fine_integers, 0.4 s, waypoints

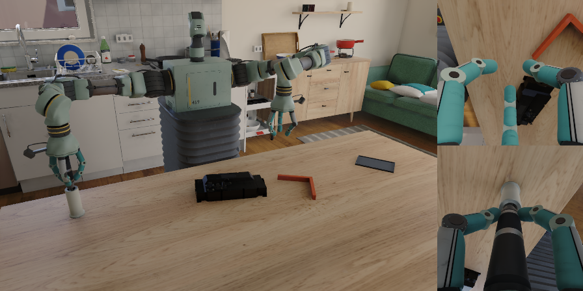R 412 -585 135, 1 -1 -100, -98 17 -2, 23, tips 0 -22 146, 18 9 145, -15 8 144. L 432 187 172, 0 0 -100, 87 49 0, 40, tips 0 28 147, 24 -14 146, -24 -14 147. Base. Camera 1376 -507 625, -83 38 -41, 41 91 -1
41156,-58536,13491,-20171,24069,-304,2339,0,-2178,14552,1801,895,14478,-1525,793,14382,43204,18741,17170,-15781,-27123,38,3951,0,2772,14663,2409,-1385,14650,-2400,-1395,14662,0,0,0

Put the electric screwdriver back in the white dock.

41049,-58484,12803,-20171,24073,-314,857,200,116,13353,-595,-1197,12579,-22,-298,13381,43188,18743,17178,-15786,-27126,40,3930,0,2830,14711,2386,-1367,14690,-2380,-1358,14686,0,-15,-3
